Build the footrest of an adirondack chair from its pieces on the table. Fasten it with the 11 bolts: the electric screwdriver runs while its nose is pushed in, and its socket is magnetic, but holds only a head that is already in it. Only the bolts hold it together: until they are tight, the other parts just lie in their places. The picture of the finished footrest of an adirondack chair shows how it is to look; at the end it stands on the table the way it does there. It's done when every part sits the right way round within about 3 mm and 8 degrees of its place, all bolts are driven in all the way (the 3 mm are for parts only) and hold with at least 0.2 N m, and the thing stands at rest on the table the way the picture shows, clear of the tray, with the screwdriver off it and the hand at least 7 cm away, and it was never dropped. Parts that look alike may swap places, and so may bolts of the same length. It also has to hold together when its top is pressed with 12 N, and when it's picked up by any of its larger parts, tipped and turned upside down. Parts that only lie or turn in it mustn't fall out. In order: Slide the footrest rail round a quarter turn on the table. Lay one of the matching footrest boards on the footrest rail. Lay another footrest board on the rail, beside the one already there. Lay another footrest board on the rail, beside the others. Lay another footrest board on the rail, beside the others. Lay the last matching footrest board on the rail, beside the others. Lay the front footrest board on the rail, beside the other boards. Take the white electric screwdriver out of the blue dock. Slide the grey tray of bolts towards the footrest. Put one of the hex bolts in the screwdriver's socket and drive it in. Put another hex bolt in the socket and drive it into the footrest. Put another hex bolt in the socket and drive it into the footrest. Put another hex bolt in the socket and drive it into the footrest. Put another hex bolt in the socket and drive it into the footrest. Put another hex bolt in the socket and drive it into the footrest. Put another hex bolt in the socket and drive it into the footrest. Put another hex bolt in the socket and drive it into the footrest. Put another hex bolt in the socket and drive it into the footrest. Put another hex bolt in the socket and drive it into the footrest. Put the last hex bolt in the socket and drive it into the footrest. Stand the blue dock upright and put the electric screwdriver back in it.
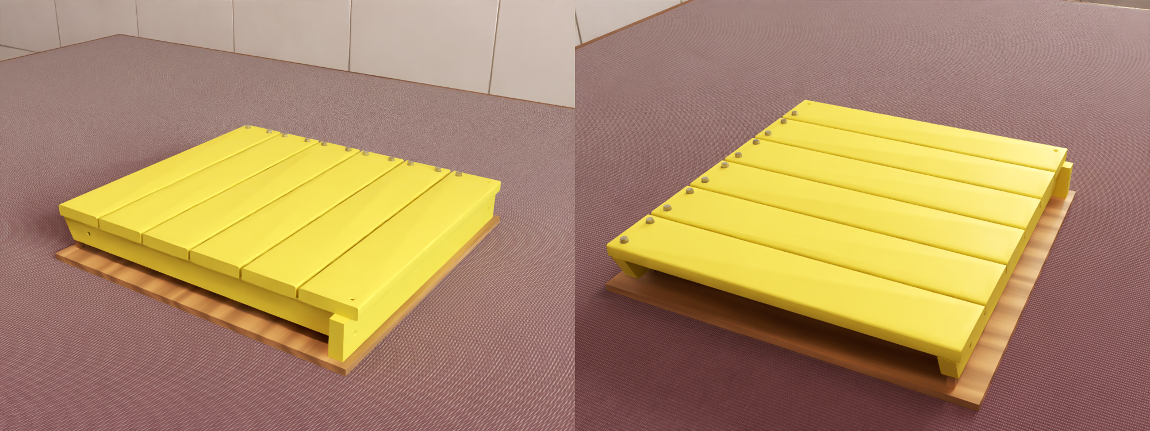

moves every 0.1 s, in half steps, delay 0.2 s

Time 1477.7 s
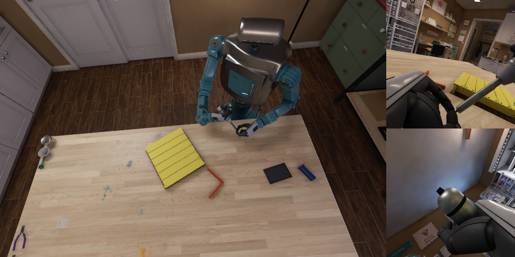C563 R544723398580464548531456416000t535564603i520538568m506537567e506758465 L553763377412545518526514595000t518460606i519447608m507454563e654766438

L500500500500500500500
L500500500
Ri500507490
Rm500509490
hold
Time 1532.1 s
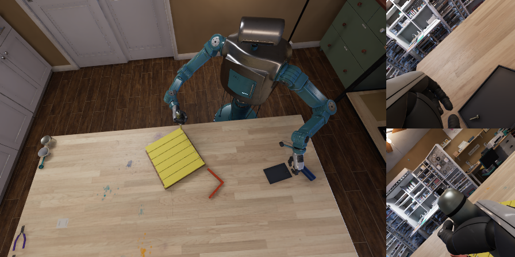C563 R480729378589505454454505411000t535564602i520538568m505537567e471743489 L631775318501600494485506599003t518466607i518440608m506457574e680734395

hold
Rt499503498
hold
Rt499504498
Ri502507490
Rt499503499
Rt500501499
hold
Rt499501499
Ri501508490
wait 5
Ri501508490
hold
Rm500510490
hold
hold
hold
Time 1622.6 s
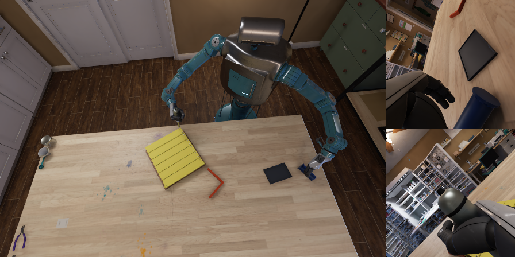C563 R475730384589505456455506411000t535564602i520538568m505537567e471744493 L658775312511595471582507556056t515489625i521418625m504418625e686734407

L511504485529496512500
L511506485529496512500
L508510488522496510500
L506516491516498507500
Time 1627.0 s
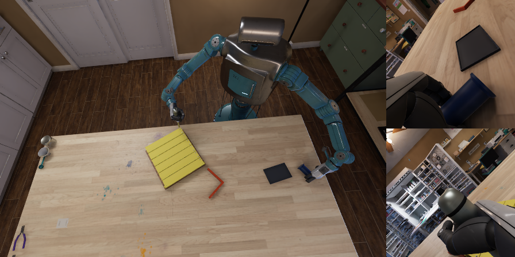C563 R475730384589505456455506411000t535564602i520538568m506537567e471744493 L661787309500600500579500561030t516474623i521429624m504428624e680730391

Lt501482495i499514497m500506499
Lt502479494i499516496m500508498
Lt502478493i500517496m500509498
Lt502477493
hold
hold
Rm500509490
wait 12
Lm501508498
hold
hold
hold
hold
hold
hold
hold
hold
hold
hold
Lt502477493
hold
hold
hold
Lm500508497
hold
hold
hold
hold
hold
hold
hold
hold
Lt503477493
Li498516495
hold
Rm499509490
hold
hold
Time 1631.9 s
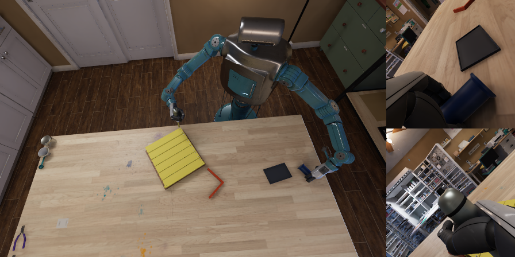C563 R475730384589505456455506411000t535564602i520538568m505537567e471744493 L661786309500600500579500561029t516474624i520431625m504430625e680730391

Ri502508490m500509490
hold
hold
hold
Rm501509490 Lt502477493
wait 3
Ri501508490
hold
hold
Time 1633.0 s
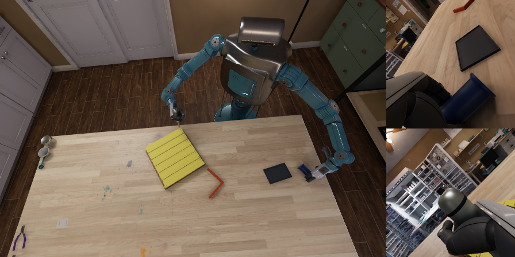C563 R475730384589505456455506411000t535564602i520538568m506537567e471744493 L661786309500600500579500561028t516474624i520431625m504430625e680730391

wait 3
Ri501508490
hold
L500498500t503474492i500519495m500510497
Rm499509490 Lt503473491i500519494
L500496500498500498500
L500494502493500497500
L498490502491500496500
Ri501508490 L498488502491500496500
L496486503491500496500
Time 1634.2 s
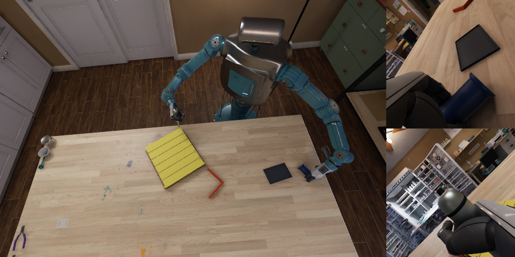C563 R475731384589505456455506411000t535564602i520538568m505537567e471744493 L661786309502600496579501561028t516474624i521431625m504430625e681730393

Rm501509490 L497482505491500496500
L497480505491500498500m500511496
L496478503491500498500i500520494
L495476503491502498500t502472490m501511496
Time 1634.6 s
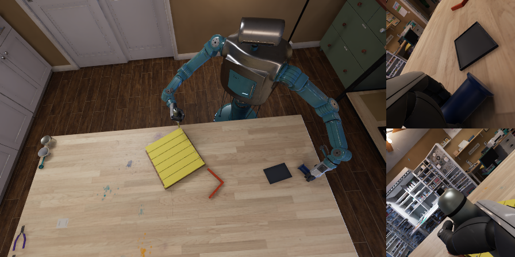C563 R475731384589505456455506411000t535564602i520538568m506537567e471744493 L661786309505599491579501561029t516474624i520431625m504429626e682731396

L495474503491502498500t502472490
hold
hold
hold
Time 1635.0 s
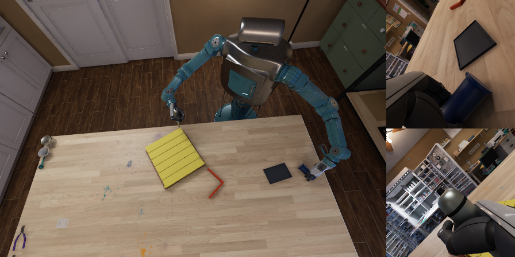C563 R475730384589505456455506411000t535564602i520538568m506537567e471744493 L661786309507599488580502561029t516474624i521430625m504429626e683732399

hold
hold
hold
hold
hold
hold
hold
hold
hold
hold
hold
Rm500509490
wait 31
Ri502508490
hold
hold
hold
hold
hold
hold
Ri501508490
hold
hold
hold
hold
hold
hold
Ri501508490
hold
hold
hold
L492476502
L492476502496502501500
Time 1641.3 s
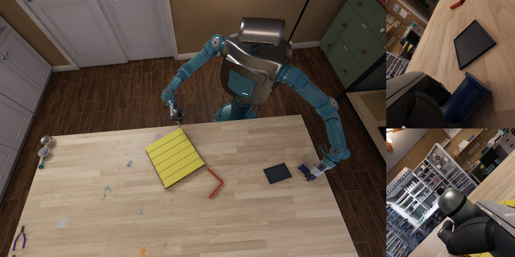C563 R476731384589505456455506411000t535564602i520538568m505537567e471744493 L661786309507599487579502561029t516474624i521430625m504429626e683732399

L491474504492502500500
L491472506489502498500
Rm499509489 L491470506489502496500
L489450508489502496500
L488448511487502497500
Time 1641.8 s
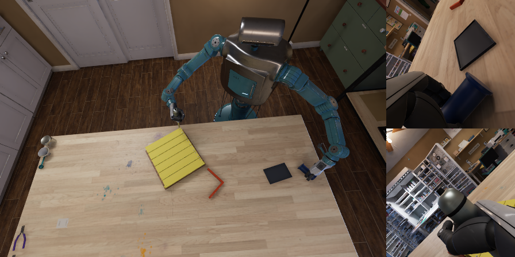C563 R475731384589505456455506411000t535564602i520538568m505537567e471744493 L661785310510598483580503560029t516474624i521430625m504429626e684733401

Rm500509490 L488458509487502497500
L491470506487502497500
L491474506487502497500
L491472508487502497500
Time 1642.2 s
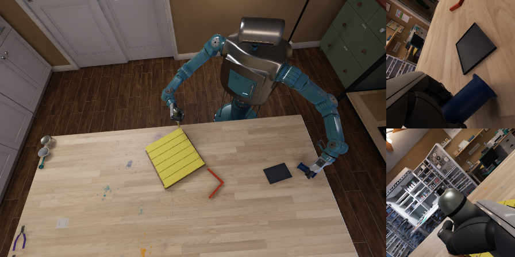C563 R475731384589505456455506411000t535564602i520538568m505537567e471744493 L660780311513596476580504560029t517474624i522430626m505430625e685733405

Rm501509490 L489470508487502497500
L489472508489502496500
L489474508489502496500
L489474508487502497500
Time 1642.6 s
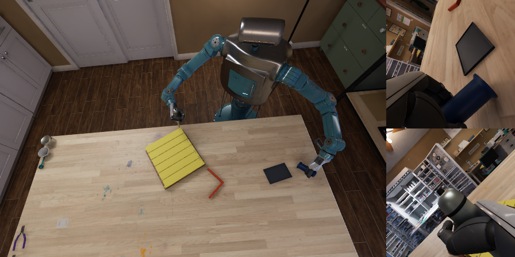C563 R475731384589505456455506411000t535564602i520538568m506537567e471744493 L659778312517593468581505559029t517474624i522430626m505430625e686735409

L490474510487502497500
L490474510487502497500
L490476510487502497500
L492476510489502496500m500510497
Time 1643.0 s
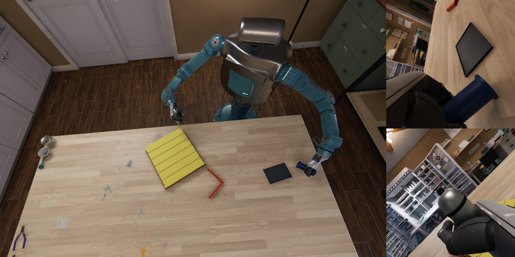C563 R475731384589505456455506411000t535564602i520538568m506537567e471744493 L658776313520590461582507557029t517474624i522430626m505430625e686736413

L489478508489502496500
L489478508487502499500
L489480508487502499500
L491480508489502496500
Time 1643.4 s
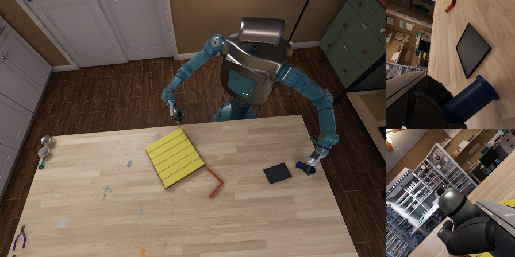C563 R475731384589505456455506411000t535564602i520538568m506537567e471744493 L657775315523586454582508556029t517474624i522430626m505430625e686738417

L493482508
L495484505496500499500
hold
Lm500509497
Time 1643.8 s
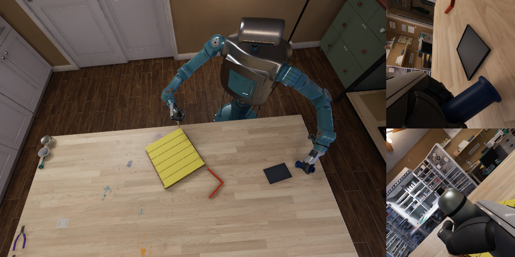C563 R475731384589505456455506411000t535564602i520538568m506537567e471744493 L656774316525583450583509555029t517474624i522430626m505431625e685739419

hold
hold
Rm500510490
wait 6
Ri500508490
hold
hold
hold
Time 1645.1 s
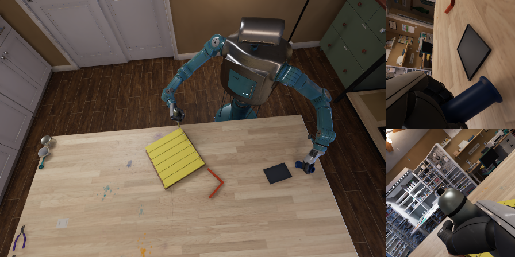C563 R475731384589505456455506411000t535564603i520538568m505537567e471744493 L656773315525583450583509555029t518474624i522430626m505430625e685739419

Ri501508490
Rt500502499
Lt499472490
Rt500503499i502508490
hold
Rt499502499
Rt499501499
hold
hold
hold
hold
hold
hold
Ri501507490
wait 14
Lt498472490
hold
hold
hold
hold
hold
hold
hold
hold
hold
hold
hold
Ri501507489
hold
hold
hold
hold
hold
hold
hold
hold
hold
hold
Rm499509490
hold
Ri501508490
Rm500509490
hold
hold
Rm501509490
hold
hold
hold
hold
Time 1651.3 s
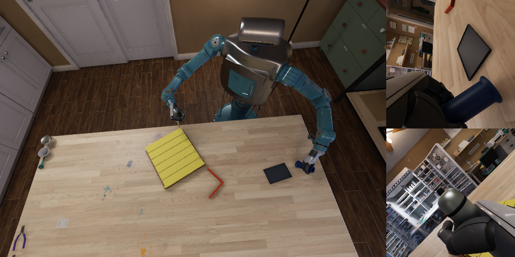C563 R475731384589505456455506411000t535564603i520538568m506537567e471744493 L656773315525583450583509555029t518474624i522430626m505430625e685739419

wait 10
Li498520493
hold
hold
Lt501472490
Ri502507490
hold
hold
hold
hold
hold
hold
L499490504498500500500
Ri501508490 Lt500472490
L497490505496500499500
Rm499509489 L495488507493502497500
L494488509491502498500
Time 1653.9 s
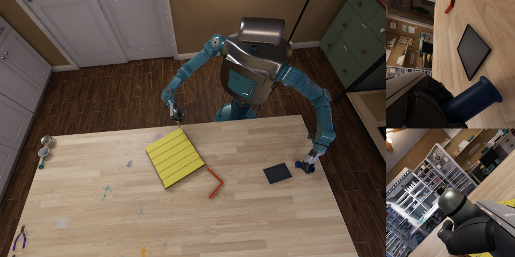C563 R475731384589505456455506411000t535564603i520538568m506537567e471744493 L656773315525582449583509555029t518474624i522430625m505430625e685740420

L494488511489502498500
L494488511491502498500
Ri501508490m500509490 L494488511491502496500
L494490511491502498500t499472490
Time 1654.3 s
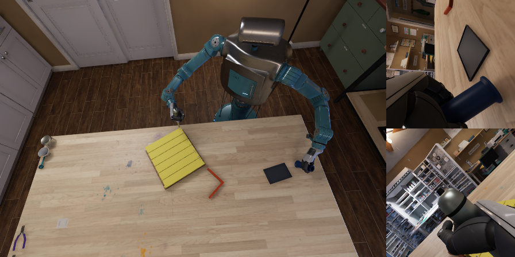C563 R475731384589505456455506411000t535564603i520538568m505537567e471744493 L655772317527578444584510553029t518474624i522430625m505431625e684741423

L494492511493502497500
Rm501509490 L492492510494502499500
L492492510494502499500
L494494509494502499500
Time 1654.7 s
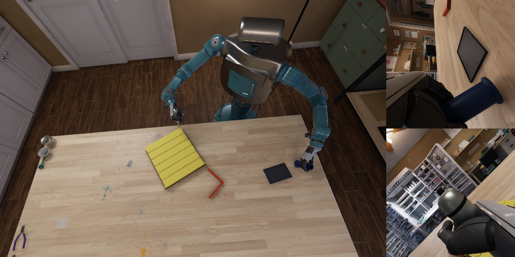C563 R475731384589505456455506411000t535564603i520538568m505537567e471744493 L654772318528574439585511552028t517474624i522430625m505431625e683742426

L494494509493502497500
L494496511493500497500
L494496511494500499500
L494498509496502499500
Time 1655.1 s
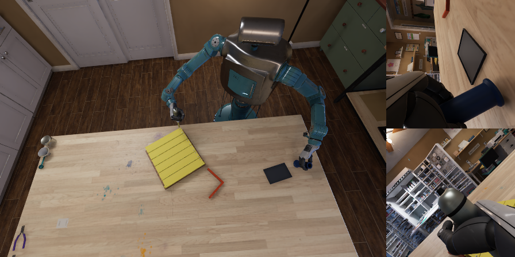C563 R475731384589505456455506411000t535564603i520538568m506537567e471744493 L653771320529570435585512551024t516472623i522431625m505433624e682744429

L494502511497502496500t502481493i499519494m500507498
L497522507497500496500t502491497i500510498m500506499
L499522504498500498500t502491496
L502494502502500500500t503489496i499512496m500504500
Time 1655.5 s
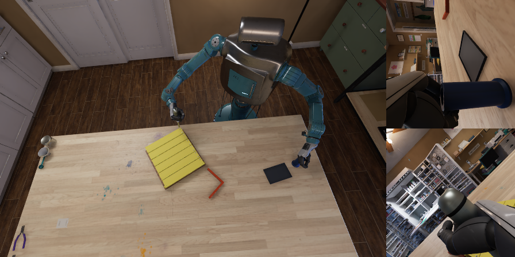C563 R475731384589505455455506411000t535564603i520538568m506537567e471744493 L651772321530567432586512550000t515453618i521444622m505443622e681746431

Lt504487495i499513495m500504500
Li499514495m500504499
L501500506t503486494i499514495m500504499
Lt503486493i498516494m500504499
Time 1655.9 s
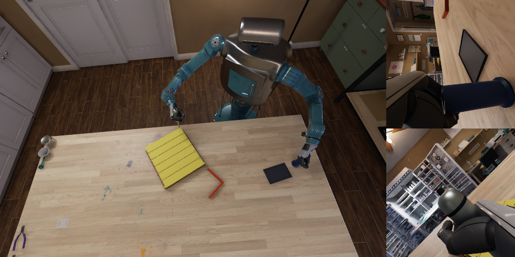C563 R475731384589505456455506411000t535564603i520538568m506537567e471744493 L652770320530568433586512550000t515452619i522445623m505446622e681745431

L498486511t503485493m500504499
Li498516493m500505498
Lt504485493i498516493
Lt504484492i498517492
Lt505484492
